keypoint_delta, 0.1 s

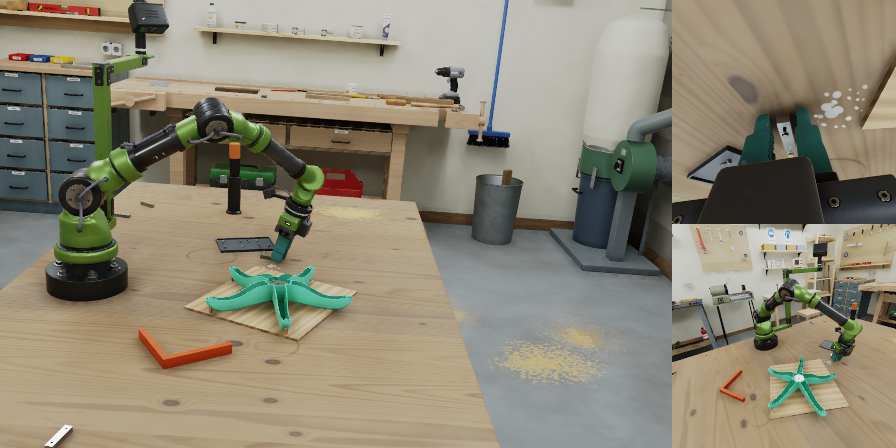R -102 609 1646, -31 95 9, -28 0 -96, 24. Camera 626, 2 30 95, 100 -7 0

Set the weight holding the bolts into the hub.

R500500500494500480506500520
